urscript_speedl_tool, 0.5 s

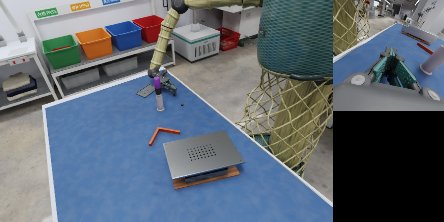R -21 784 1226, 61 22 -76, -78 1 -63, 0. Base. Camera 831, -6 61 79, 100 9 0

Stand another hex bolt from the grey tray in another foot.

speedl(in_tool([0.024, 0.002, -0.006, -0.02, 0.00, -0.02]), a=5)
rq_move(199)
set_base([0.000, 0.000, 0.000])
